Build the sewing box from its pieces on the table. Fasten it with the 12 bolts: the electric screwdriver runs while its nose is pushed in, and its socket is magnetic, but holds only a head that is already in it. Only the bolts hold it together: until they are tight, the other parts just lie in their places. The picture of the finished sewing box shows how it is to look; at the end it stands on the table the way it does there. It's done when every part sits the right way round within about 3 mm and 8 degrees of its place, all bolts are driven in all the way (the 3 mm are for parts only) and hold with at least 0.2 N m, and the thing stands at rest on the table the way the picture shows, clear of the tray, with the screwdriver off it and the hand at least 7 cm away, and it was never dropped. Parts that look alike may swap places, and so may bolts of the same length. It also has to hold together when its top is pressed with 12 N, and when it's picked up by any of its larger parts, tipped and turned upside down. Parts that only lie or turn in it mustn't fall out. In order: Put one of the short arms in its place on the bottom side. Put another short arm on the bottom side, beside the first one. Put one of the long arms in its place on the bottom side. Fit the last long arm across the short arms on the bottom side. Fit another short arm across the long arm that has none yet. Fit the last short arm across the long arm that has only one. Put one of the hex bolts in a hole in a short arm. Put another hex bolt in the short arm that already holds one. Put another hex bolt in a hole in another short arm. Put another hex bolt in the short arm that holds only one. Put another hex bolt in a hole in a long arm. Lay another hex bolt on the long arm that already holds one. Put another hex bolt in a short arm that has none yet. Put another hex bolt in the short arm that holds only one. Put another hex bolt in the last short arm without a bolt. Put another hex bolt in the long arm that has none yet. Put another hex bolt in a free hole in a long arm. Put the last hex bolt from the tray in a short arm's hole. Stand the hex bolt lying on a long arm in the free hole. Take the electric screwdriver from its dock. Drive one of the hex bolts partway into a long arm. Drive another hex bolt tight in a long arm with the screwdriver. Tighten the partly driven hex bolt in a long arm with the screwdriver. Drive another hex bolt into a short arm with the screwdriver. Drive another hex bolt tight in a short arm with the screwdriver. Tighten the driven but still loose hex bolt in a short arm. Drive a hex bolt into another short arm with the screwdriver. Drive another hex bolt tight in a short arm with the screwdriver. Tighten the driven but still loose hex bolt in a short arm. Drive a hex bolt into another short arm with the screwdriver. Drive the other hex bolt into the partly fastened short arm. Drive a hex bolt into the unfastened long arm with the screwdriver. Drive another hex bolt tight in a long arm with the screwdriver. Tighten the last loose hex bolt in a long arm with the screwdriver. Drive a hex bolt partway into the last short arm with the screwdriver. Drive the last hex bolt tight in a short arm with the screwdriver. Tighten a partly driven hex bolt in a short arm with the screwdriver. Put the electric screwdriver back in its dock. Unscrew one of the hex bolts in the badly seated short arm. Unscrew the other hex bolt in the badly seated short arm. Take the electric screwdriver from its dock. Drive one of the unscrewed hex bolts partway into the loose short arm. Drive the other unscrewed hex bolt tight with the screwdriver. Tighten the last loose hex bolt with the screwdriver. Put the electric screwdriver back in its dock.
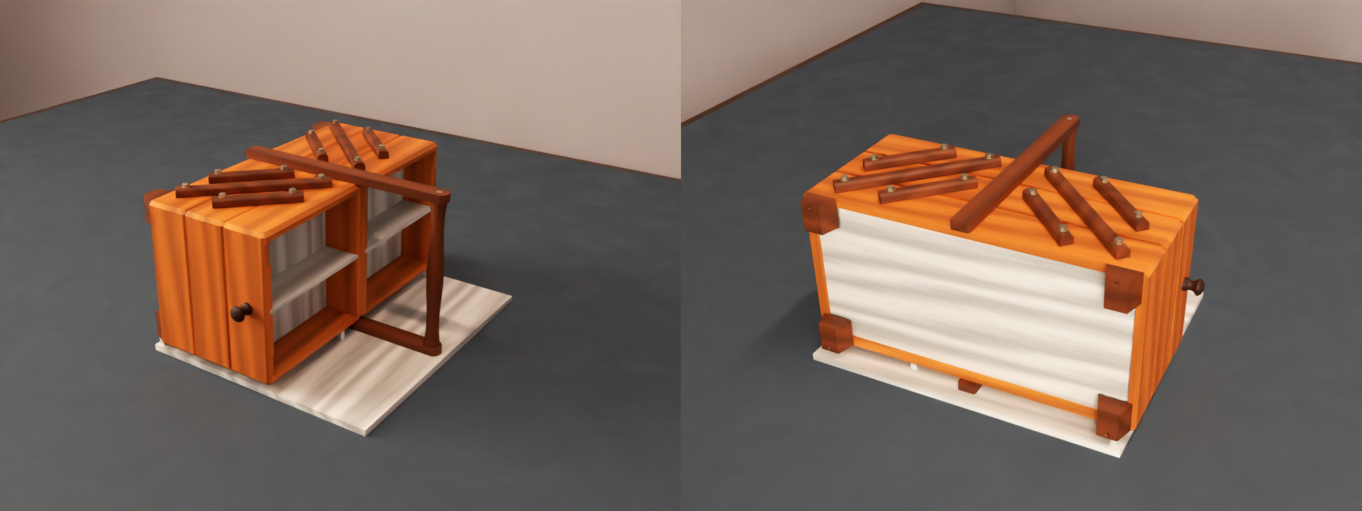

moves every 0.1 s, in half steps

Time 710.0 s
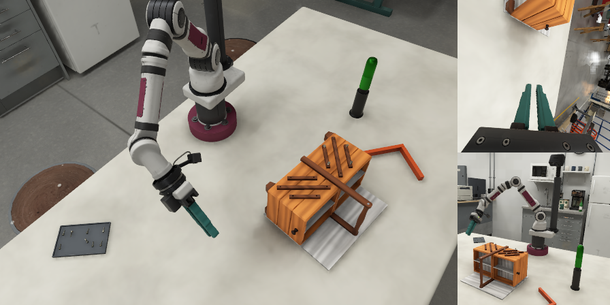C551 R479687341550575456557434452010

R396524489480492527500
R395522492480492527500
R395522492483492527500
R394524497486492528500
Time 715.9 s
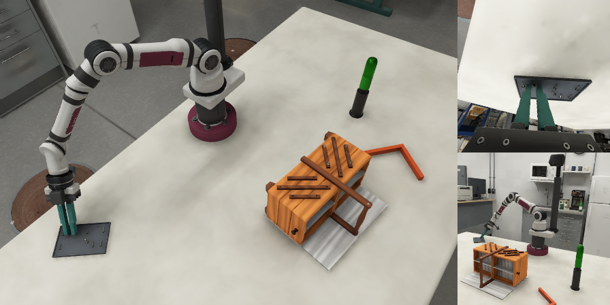C551 R375727366499582443600500499007

hold
R500500500500500500497
hold
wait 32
R500498500
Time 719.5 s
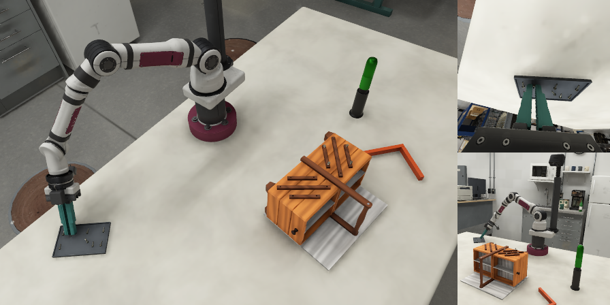C551 R375727366499582443600500499006

R500496500
R502490499
R503482498
R512472489499502498500
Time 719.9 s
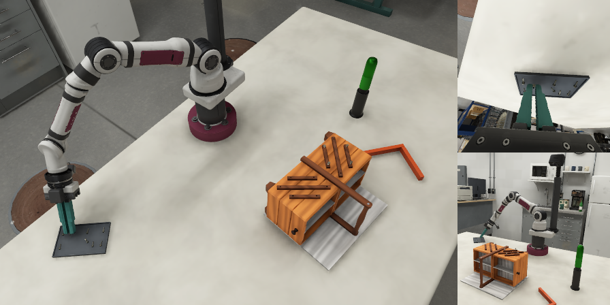C551 R375724365499582443600500499006

R526462478498504494500
R545456467497506490500
R562456455498506484500
R573458447498508480500
